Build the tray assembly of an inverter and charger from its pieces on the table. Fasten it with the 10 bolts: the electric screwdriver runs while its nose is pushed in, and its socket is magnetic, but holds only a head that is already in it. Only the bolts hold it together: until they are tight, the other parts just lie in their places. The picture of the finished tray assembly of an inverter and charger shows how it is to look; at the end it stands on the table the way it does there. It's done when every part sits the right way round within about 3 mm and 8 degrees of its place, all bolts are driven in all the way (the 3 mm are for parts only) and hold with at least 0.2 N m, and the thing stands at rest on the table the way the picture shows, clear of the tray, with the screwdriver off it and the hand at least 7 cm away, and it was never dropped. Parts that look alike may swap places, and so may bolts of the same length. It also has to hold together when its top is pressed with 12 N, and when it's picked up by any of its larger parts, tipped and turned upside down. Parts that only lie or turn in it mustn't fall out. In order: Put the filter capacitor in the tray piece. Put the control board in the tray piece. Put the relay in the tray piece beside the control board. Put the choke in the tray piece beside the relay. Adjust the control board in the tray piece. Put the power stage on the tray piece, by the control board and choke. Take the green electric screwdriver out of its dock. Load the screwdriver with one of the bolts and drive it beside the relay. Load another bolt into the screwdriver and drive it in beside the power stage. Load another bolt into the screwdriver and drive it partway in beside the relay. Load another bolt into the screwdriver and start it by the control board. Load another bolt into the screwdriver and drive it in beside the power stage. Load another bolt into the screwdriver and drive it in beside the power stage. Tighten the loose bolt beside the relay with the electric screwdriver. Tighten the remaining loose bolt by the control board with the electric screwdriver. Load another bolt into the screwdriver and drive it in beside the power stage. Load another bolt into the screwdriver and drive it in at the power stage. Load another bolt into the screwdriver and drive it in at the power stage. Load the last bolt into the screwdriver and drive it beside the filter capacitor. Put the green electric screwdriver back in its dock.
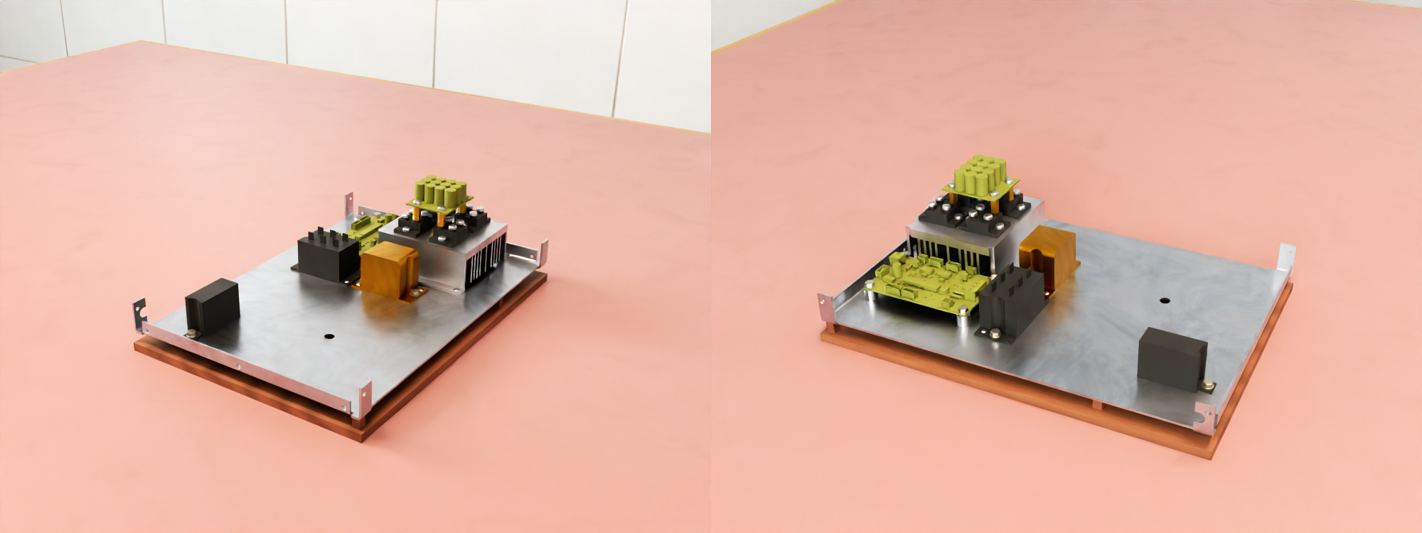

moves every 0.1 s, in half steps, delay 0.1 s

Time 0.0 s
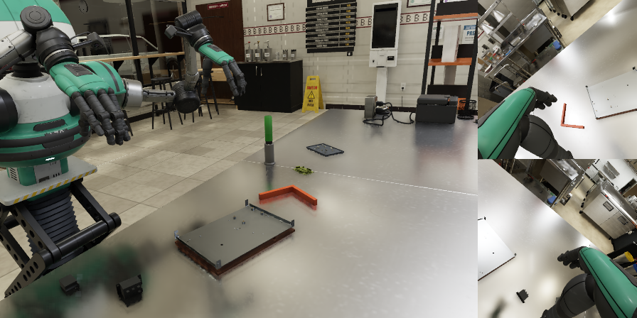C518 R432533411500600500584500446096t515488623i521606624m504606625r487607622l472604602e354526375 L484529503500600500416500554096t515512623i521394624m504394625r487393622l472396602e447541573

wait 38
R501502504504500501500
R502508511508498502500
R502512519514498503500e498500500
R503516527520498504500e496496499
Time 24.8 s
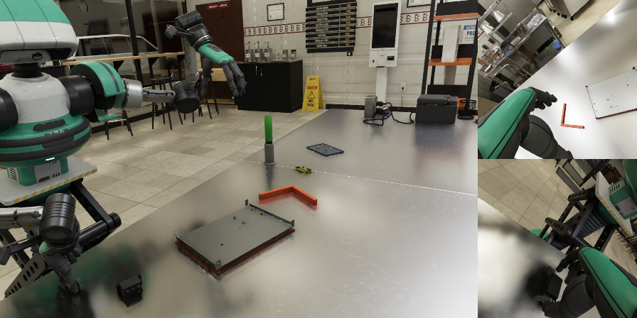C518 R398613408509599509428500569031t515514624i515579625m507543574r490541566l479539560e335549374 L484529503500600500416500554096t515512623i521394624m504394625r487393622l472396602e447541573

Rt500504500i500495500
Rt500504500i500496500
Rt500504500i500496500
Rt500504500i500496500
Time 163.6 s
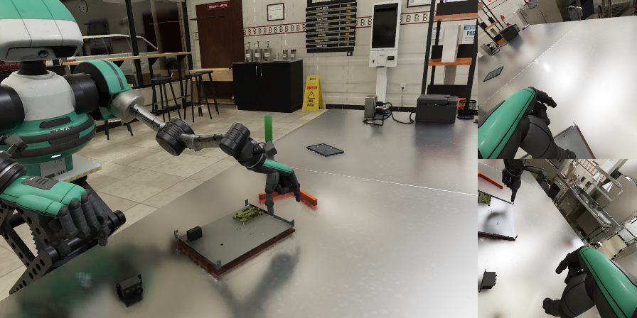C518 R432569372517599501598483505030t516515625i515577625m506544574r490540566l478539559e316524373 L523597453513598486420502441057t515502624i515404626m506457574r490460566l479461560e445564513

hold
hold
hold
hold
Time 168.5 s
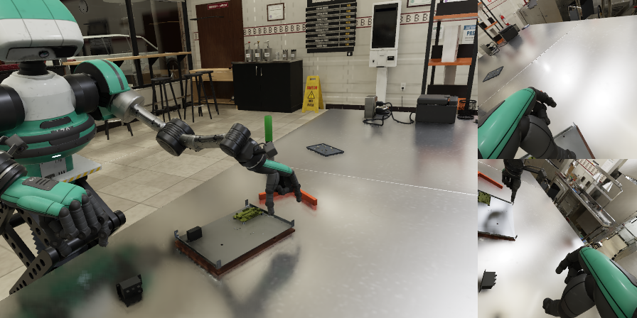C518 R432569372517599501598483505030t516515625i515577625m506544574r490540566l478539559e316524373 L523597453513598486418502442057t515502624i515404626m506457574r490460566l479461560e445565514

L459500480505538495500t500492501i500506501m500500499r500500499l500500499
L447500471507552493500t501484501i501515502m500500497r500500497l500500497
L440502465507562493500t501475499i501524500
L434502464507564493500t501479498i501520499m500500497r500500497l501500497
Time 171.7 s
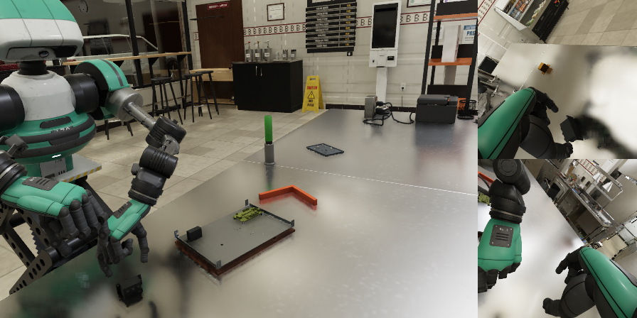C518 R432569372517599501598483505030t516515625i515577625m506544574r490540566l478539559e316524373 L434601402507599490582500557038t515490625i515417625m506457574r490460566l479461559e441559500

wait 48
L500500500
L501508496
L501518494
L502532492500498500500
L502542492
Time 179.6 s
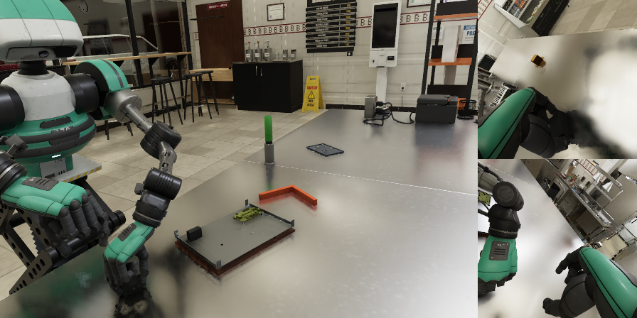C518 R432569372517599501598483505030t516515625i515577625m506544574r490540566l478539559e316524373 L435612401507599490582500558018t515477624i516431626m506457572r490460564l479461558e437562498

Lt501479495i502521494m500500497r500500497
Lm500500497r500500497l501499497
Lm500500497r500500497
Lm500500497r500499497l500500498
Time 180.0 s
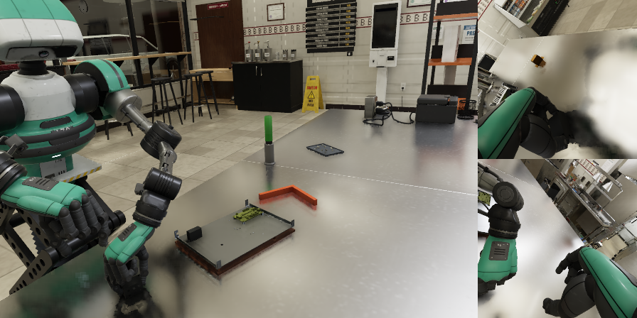C518 R432569372517599501598483505030t516515625i515577625m506544574r490540566l478539559e316524373 L435612401507599490582500558017t515476624i514431625m506457568r490460560l480460555e437562498

Lm500500497r500499497l500500498
Lm500500497l500500498
Lm500500497r500499498l500499498
Lm500499498
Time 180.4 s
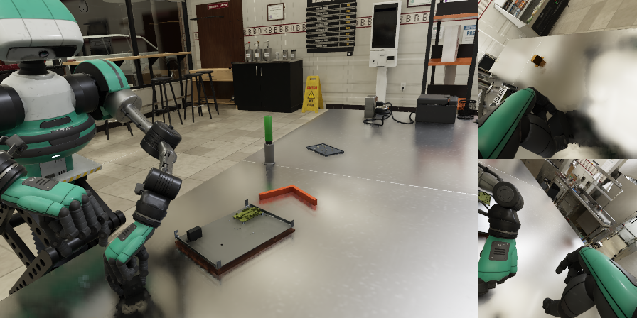C518 R432569372517599501598483505030t516515625i515577625m506544574r490540566l478539559e316524373 L435612401507599490582500558017t515476624i514431625m506456564r490459557l479460552e437562498

Lr500499499
Lm500499499r500499499l500499499
hold
R505498507
R513496515502500502500t500501500
R531492529505500507500 L500496500
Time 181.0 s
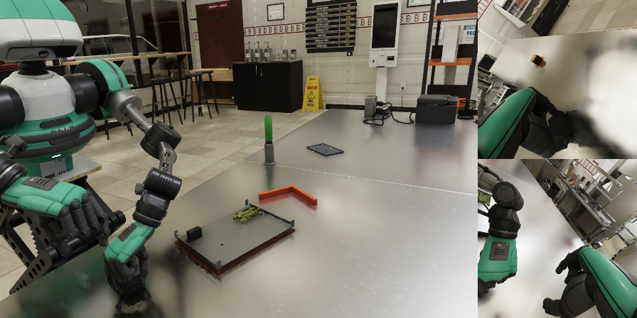C518 R433569374516599501599484505030t516515625i515577625m506544574r490540566l478539559e317524372 L435612401507599490582500558018t515476624i514431625m506455563r490457556l479459551e437562498

R549488542506502509500 L500490500
R563486560508502512500t499504499i500497500 L502474502500498498500
R572484570509502514500t500509499i501492500m500500498r500501498l501500499 L503454505499498494500e520484510
R576482577509502514500t500513498i501487498m501500497r500500497l501500497 L507434506498496487500
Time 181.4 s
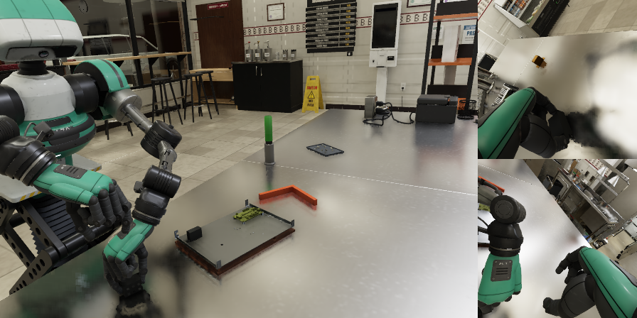C518 R444566385507599507600492503024t515520624i515574625m506544574r490540565l479539559e333522372 L435607401509599490581498559018t515476624i514431625m506455563r490457556l479459551e439560499

R576482577509504514500t500499500i500501500m500500501r500500501l500500501e601476514 L513418509500492482500
R574482576509504514500i499505501m500500502 L523410517497488473500
R575480574511502515500t500494501i499505501r500500502l500500502 L532408525497484465500
R574484576511502515500e603484537 L542420535494482458500
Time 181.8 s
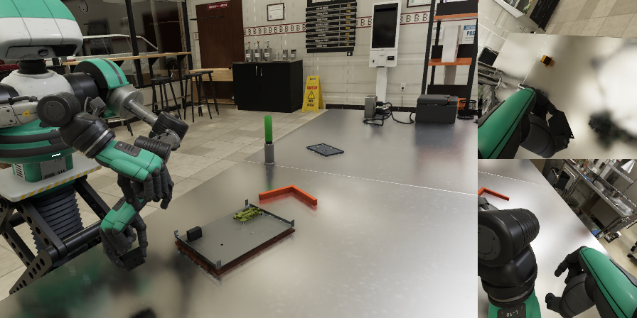C518 R458563399498599513600502501023t515520624i515574625m506543574r490540566l479539560e354518376 L439592403525596490576487564018t515476624i514431625m506455563r490457556l479459551e446553504

R579480575509502514500 L554426537491480453500
R579482573507502514500 L563440543490480447500
R577480575509502514500 L570446547489480443500
R570484569510504512500 L574460550486480440500
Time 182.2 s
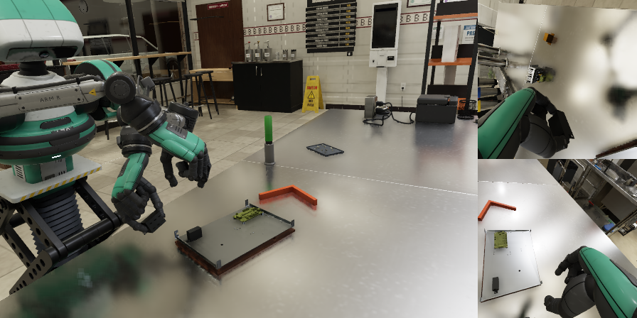C518 R473559415487597520599513501024t515519624i515573625m506543574r490540566l479539560e375516388 L452577412558581490558467575018t515476624i514431625m506455563r490457556l479459551e454547514

R565486562508502512500e580492579 L578472550484480440500
R552488547504502509500 L578488548482482439500t501480495
R536492532503502505500 L578500548480486439500e514504564
R518496514 L567508542479488443500
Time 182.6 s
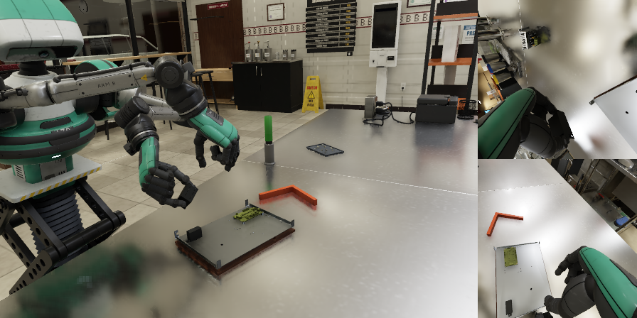C518 R485557428479594525598522500024t515519624i515573625m506543574r490540566l479539560e389515403 L470571423588547493530458586018t515476624i514431625m506455563r490457556l479459551e457546527

R505498503 L556514534480490447500
L538516522486494458500
L524512513491498472500
L511506504495498485500
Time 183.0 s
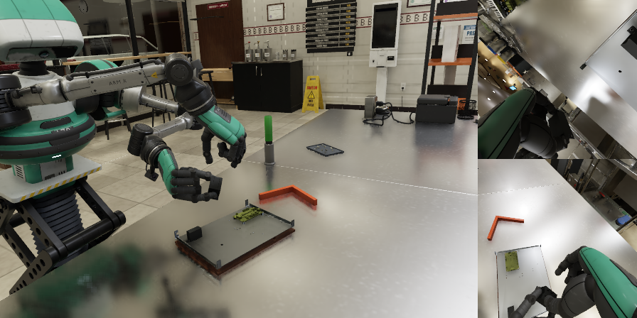C518 R486556429479594526598522500024t515519624i515573625m506543574r490540566l479539560e389515404 L481572429599513494510462592018t515476624i514431625m506455563r490457556l479459551e457550534

L504504503
L500500500
hold
hold
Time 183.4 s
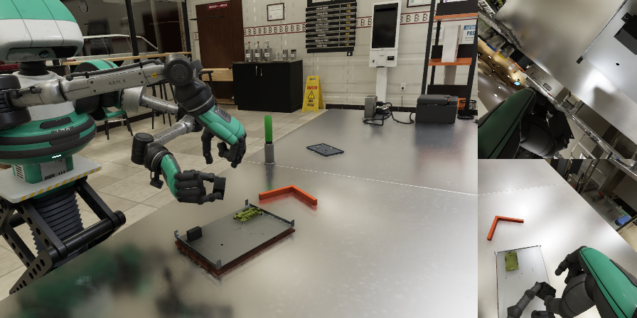C518 R486556429479594526598522500024t515519624i515573625m506543574r490540566l479539560e389515404 L482573430599510495508462592018t515476624i514431625m506455563r490457556l479459551e457551534

Lt500480494
hold
hold
hold
Lt502481495
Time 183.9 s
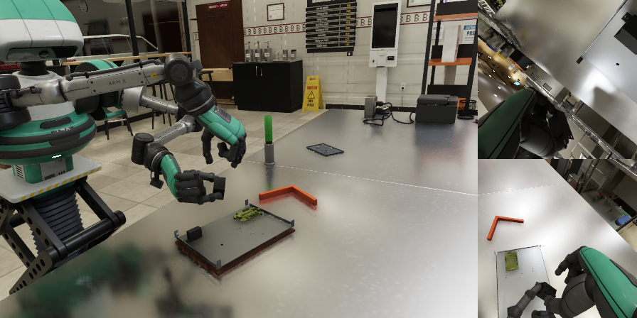C518 R486556429479594526598522500024t515519624i515573625m506543574r490540566l479539560e389515404 L482573430599510495508462592018t514476624i514431625m506455563r490457556l479459551e457551534

hold
hold
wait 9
R500502502
R497508504500498498500
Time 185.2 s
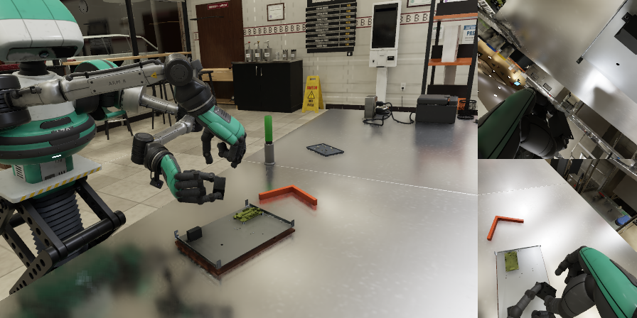C518 R486556429479594526598522500024t515519624i515573625m506543574r490540566l479539560e389515404 L482573429599510495508462592018t514476624i514431625m506455563r490457556l479459551e457551534

R495518505
R495528505500498498500
R494532507
R493530507
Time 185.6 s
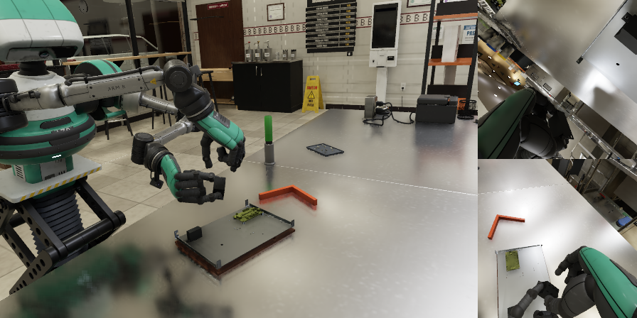C518 R486562430480594526598521501024t515519624i515573625m506543574r490540566l479539560e388517402 L482573429599510495508462592018t514476624i514431625m506455563r490457556l479459551e457551534

R492526509 Lt503481495
R493522507
R495516505
R497510504 Lt501480495
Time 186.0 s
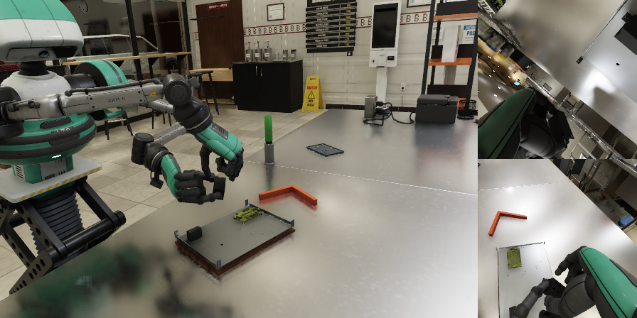C518 R484566431480594526598521501024t515519624i515573625m506543574r490540566l479539560e387520400 L482573429599510495508462592018t515476624i514431625m506455563r490457556l479459551e457551534

hold
hold
R500500500
hold
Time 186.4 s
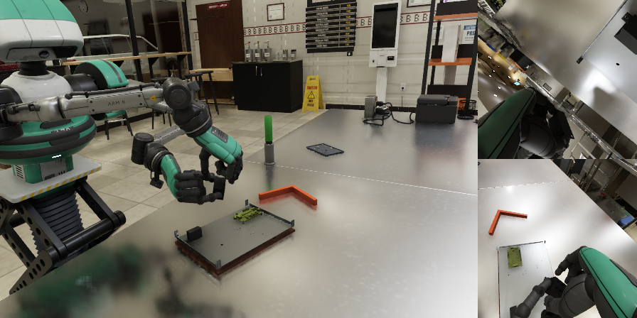C518 R484567431480594526598521501024t515519624i515573625m506543574r490540566l479539560e387520400 L482573429599510495508462592018t515476624i514431625m506455563r490457556l479459551e457551534

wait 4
Rt500505500i500496500
hold
Rt500505500i500495500
Rt500504500i500495500
Rt500504500i500495500
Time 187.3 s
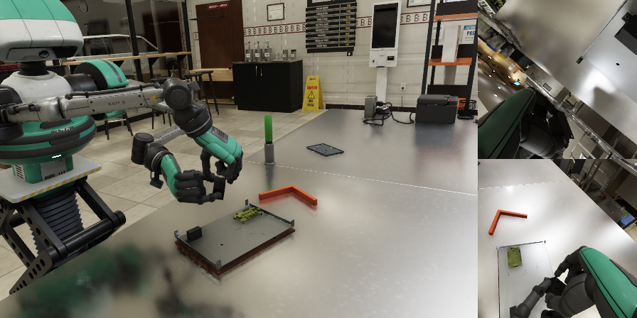C518 R484567431480594526598521501015t515525624i515568625m506543574r490540566l479539560e387520400 L482573429599510495508462592018t515476624i514431625m506455563r490457556l479459551e457551534

Rt500504500i500495500
Rt500504500i500495500
Rt500501500i500498500
Rt500508498i501490497m500500499r500500498l500500498
Rt501516495i502483494m500500497r500500497
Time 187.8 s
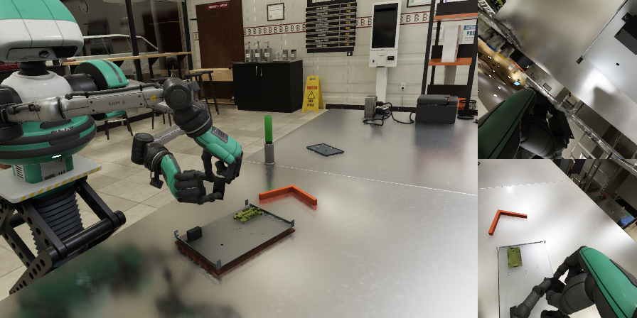C518 R484567431480594526598521501011t515528624i515565626m506543574r490540566l479539559e387520400 L482573429599510495508462592018t515476624i514431625m506455563r490457556l479459551e457551534

Rt501519494i503481493r500500497l501500497
Rm500500497r500500497
Rt501520494i503480494m500500497r500500497l501500498
Rt502520494m500500497r500500497l500500498
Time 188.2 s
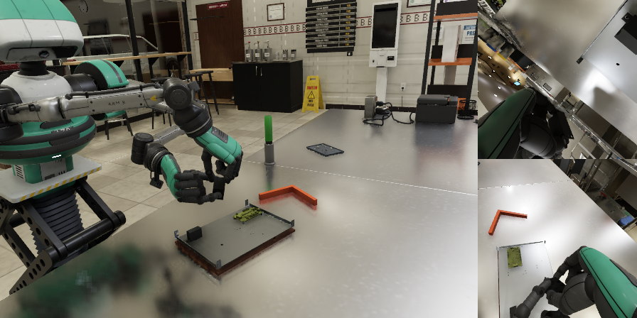C518 R484567431480594526598521501009t515529624i515564625m506544570r490540562l479539556e387520400 L482573429599510495508462592018t514476624i514431625m506455563r490457556l479459551e457551534

Rm500500497r500500497l500500498 Lt501481495
Ri504480493m500500497l500500498
Rm500500497r500501497l500501498
Rm500500497l500501498
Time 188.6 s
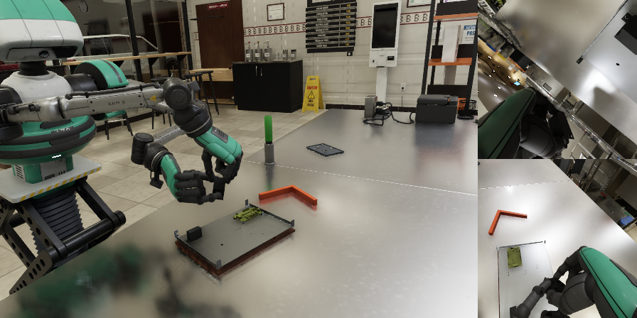C518 R484567431480594526598521501009t515529624i516564626m506544567r490540559l479540554e387520400 L482573430599510495508462592018t514476624i514431625m506455563r490457556l479459551e457551534

Rm500500497l500501498
Rm500501498r499501499
Rl500501499
Rm500501499r500501499
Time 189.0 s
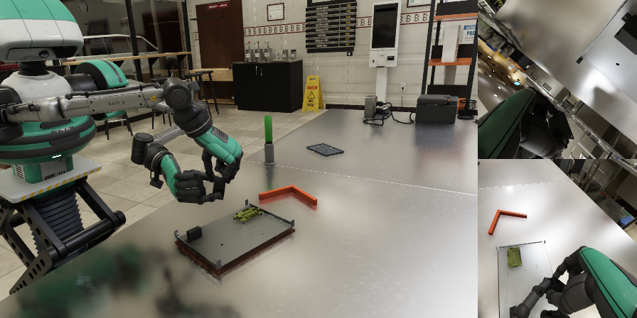C518 R484567431480594526598521501010t516529624i517564626m506545563r490543556l478542551e387520400 L482573430599510495508462592018t514476624i514431625m506455563r490457556l479459551e457551534

Rr500502499l500501499
hold
hold
hold
hold
hold
hold
hold
hold
hold
Rt502519494
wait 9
Rt503519494
hold
hold
hold
hold
hold
Lt501490498i502511498
Lt500499500i500501500
L498498500t500501500i500499500
L496498501t500501500i500498500
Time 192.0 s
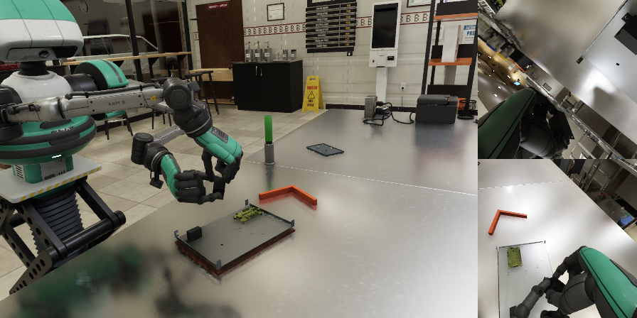C518 R484567431480594526598521501010t517529624i517564626m506545563r490543556l478542551e387520400 L482573430599510495508462592021t515478624i514430626m506455563r490457556l479459551e457551534

L487498502t500499500i500500499
L477496503t499500500i500500499
L463494503t500504500i500495500m500500501r500500501l500500501
L452494505t500508499i500491500m500501505r500500503l500501503
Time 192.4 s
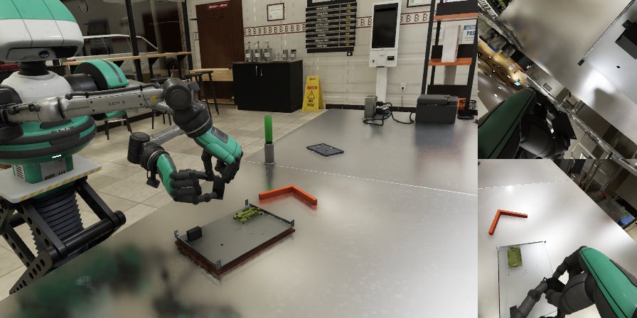C518 R484567431480594526598521501010t517529624i517564626m506545563r490543556l478542551e387520400 L476572430599511495509463592025t515481625i514426625m506455563r490457557l478459551e457551533

L446494505m500501506r500501503l501503504
L442492507t500503500i500497500m500500506r500502507l500502505
L449492510497500504500t500499500m500500506e498502491
L464492517494500511500i501501500m500500505r499500504l500500502
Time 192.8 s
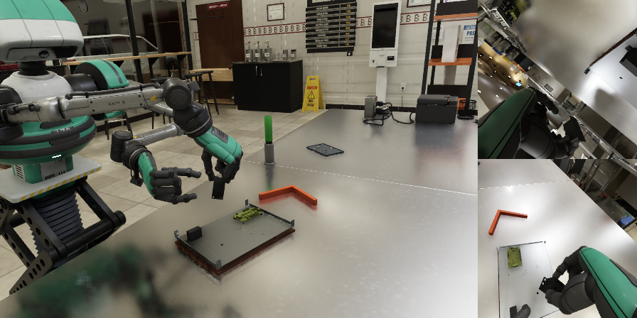C518 R484567431480594526598521501010t517529624i517564626m506545563r490543556l478542551e387520400 L465571432599512494510464593032t515486624i514421625m506456572r490460564l478461557e456553531

L488492528487498524500r500500502l500500502
L514492542480496537500m500500502r500500502
L534488554474494546500l500500502
L547490561471492551500
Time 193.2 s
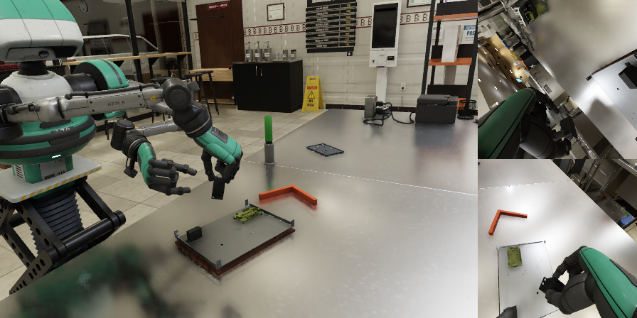C518 R484567431480594526598521501010t517529624i517564626m506545563r490543556l478542551e387520400 L467570439594533494514479597031t515485624i515422625m506456574r490459566l478461559e456553543

L554490564470490555500
L556492564472486558500e487468604
L554490564472484556500
L555490562474482556500
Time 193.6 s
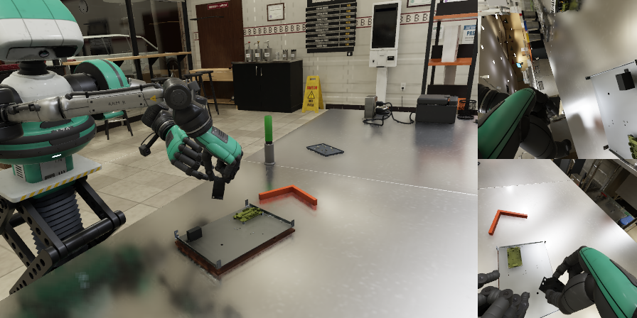C518 R484567431480594526598521501010t517529624i517564626m506545563r490543556l478542551e387519400 L478569454572569490506508600031t515485624i515422625m506456574r490459566l478461559e453547564

R499498504498498498500 L554494564478480557500
R500492510497492493500 L557492562480478557500
R501490527492482488500 L559494563482476558500
R503492546487470483500 L559494563484476558500
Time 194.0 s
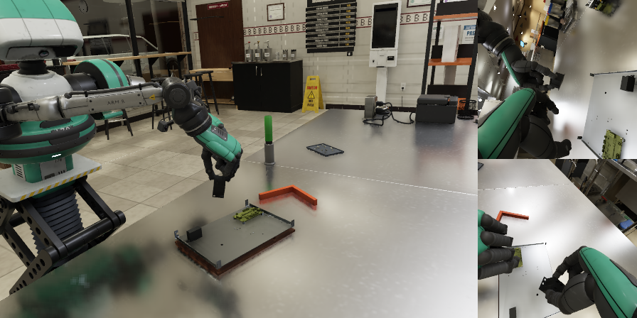C518 R484566434483596523598516507010t517529624i517564626m506545563r490543556l478542551e387519400 L487569465544589488487520597031t515485624i515422625m506456574r490459566l478461559e448541577

R503504566484460478500 L555494560487476554500
R502520580480454476500e509504508 L550494553490478549500
R501540586480452476500 L539496540494482540500e498490508
R500558582480454480500 L525498528496488528500
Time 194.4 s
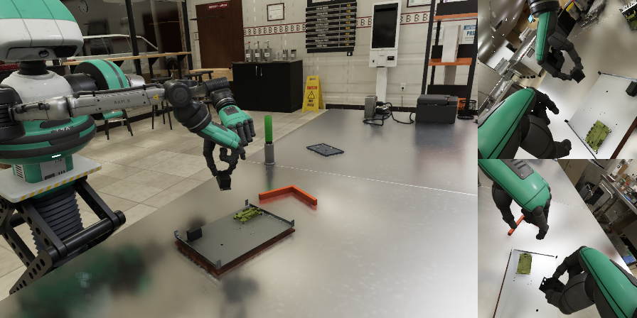C518 R485571448495600506593503536010t517529624i517564626m506545563r490543556l478542551e389521402 L496569477513598484465519592031t515485624i515422625m506456574r490459566l478461559e446538581

R500568569481460484500 L515498517499494514500
R499574555484468487500 L504502509501498506500
R498570540489476492500 L500500502
R499566526491484494500e511526518
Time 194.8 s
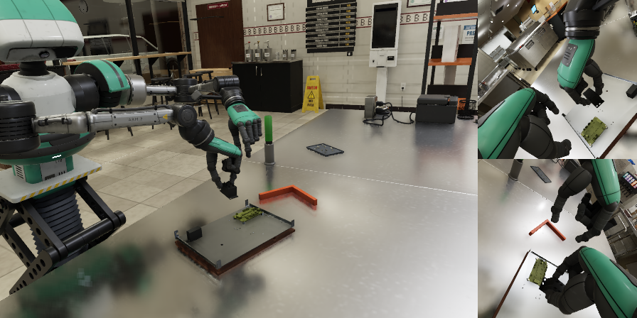C518 R486587461504600493581500559010t517529624i517564626m506545563r490543556l478542551e392528406 L498568479507598484461518591031t515485624i515422625m506456574r490459566l478461559e446537582

R501558515493490494500
R500552510495492497500
R501548506496494497500
R501542504498494498500
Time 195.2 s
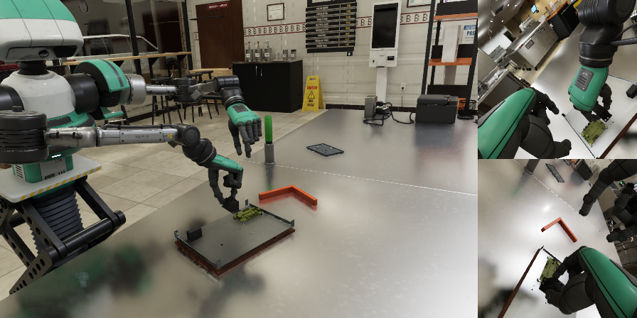C518 R486598463507599490578501563010t517529624i517564626m506545563r490543556l478542551e393533409 L498568479507598484461518591031t515485624i515422625m506456574r490459566l478461559e446537582

R500534500
R498522500498498500500
R498512502
hold
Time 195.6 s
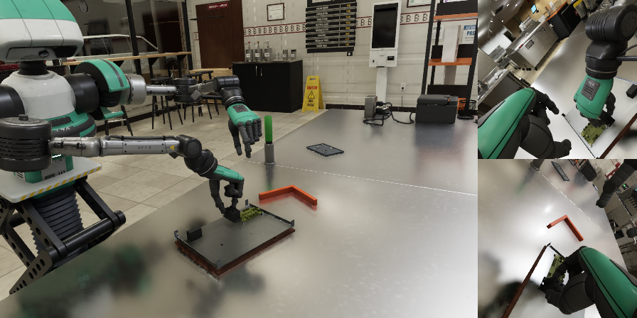C518 R486602463508599489577501564010t517529624i517564626m506545563r490543556l478542551e393536410 L498568479507598484461517591031t515485624i515422625m506456574r490459566l478461559e446537582

hold
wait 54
R498500498500500498500
R497502493
R496506491498498498500
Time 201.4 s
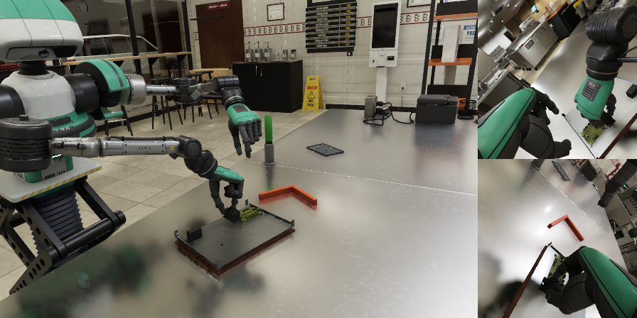C518 R486603462508599489577500564010t517529624i517564626m506545563r490543556l478542551e393536410 L498568479507598484461518591031t515485624i515422625m506456574r490459566l478461559e446537582

R496508491499498496500
R497508493
R498506498e500494498
R498504500498500500500
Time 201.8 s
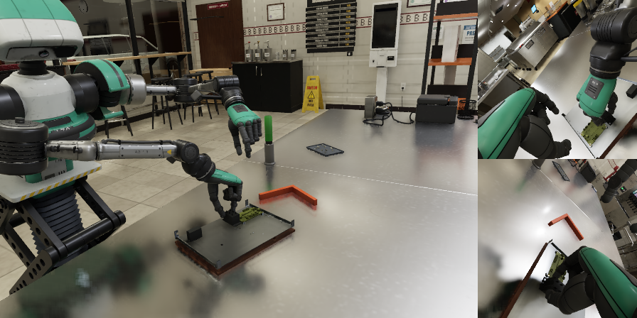C518 R485604461510599489576499565010t517529624i517564626m506545563r490543556l478542551e392536408 L498568479507598484461517591031t515485624i515422625m506456574r490459566l478461559e446537582

hold
hold
hold
hold
hold
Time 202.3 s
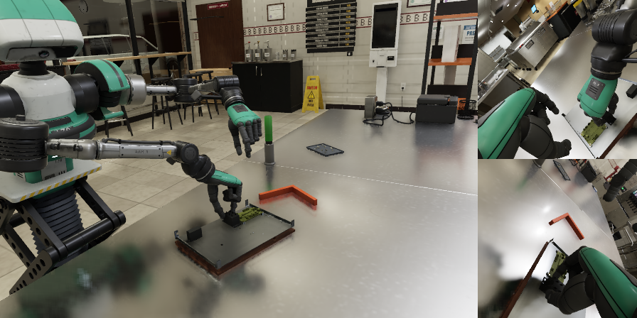C518 R485604461511599488576500565010t517529624i517564626m506545563r490543556l478542551e392535408 L498568479507598484461518591031t515485624i515422625m506456574r490459566l478461559e446537582

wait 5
Ri501480492
hold
hold
Ri503481493
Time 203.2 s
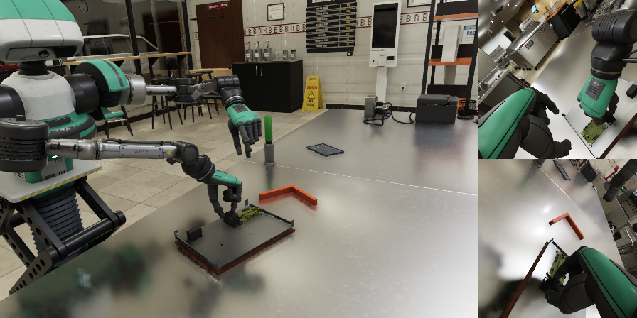C518 R485604461511599488576500565010t518529624i515563625m506545562r490543556l478542551e392535408 L498568479507598484461518591031t515485624i515422625m506456574r490459566l478461559e446537582

hold
Rt500520494
hold
hold
hold
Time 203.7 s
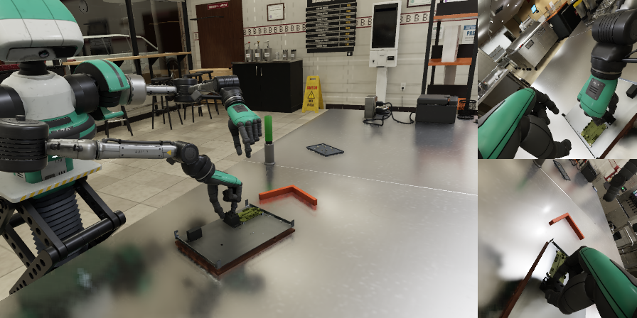C518 R485604461511599488576500565010t517529624i515563625m506545562r490543556l478542551e392535408 L498568479507598484461518591031t515485624i515422625m506456574r490459566l478461559e446537582

hold
hold
hold
hold
Rt500520494
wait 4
